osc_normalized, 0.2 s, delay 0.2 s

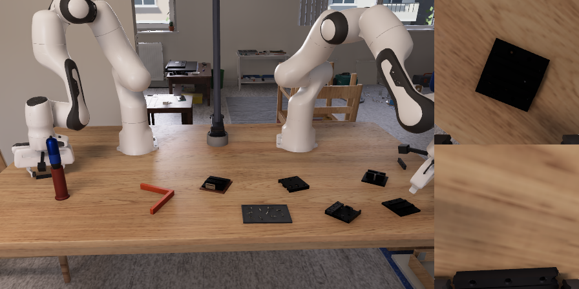R 314 -657 19, 2 -5 -100, 28 -96 6, 80. L 615 591 109, -25 -22 -94, -66 75 0, 80. Camera 1541 -49 631, -92 3 -38, 3 100 0

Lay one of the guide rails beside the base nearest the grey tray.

[0.000, -0.010, -0.009, 0.039, 0.010, 0.001, -1.00, 0.000, 0.000, 0.000, 0.000, 0.000, 0.000, -1.00]
